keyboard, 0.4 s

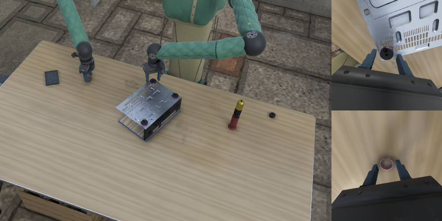R -355 1529 1506, 1 100 -1, 26 0 97, 49. L 31 1426 1409, -1 100 0, -94 0 -35, 56. Base. Camera 1554, 6 77 64, 100 -7 0

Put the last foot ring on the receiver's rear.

R> f6 w1
